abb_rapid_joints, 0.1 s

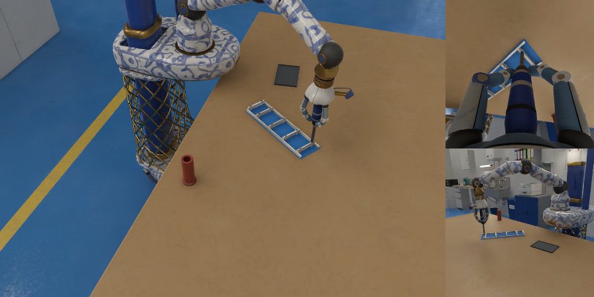R joints 17 58 -20 58 17 71 73, 592 -266 130, -5 3 -100, -32 -95 -1, 19, tips 0 -17 146, 22 11 146, -10 5 146. Torso joints 524. Base. Camera 664 -1371 1056, -24 67 -71, 94 33 -1
MoveAbsJ [17.4,57.9,-19.8,57.6,17.5,70.5,73.3], vmax, fine, tool0;
g_MoveTo 19.4;
Set_thumb [0.0,-17.1,146.0];
Set_index [22.1,11.4,145.5];
Set_middle [-9.9,5.0,145.6];
Set_torso [524.0];
Set_base [0.0,0.0,0.0];

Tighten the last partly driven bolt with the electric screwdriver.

MoveAbsJ [17.4,59.0,-19.7,57.3,17.6,70.2,73.4], vmax, fine, tool0;
g_MoveTo 20.6;
Set_thumb [0.0,12.9,127.0];
Set_index [-13.9,-7.6,120.5];
Set_middle [23.2,-13.0,115.6];
Set_base [0.1,0.1,0.0];
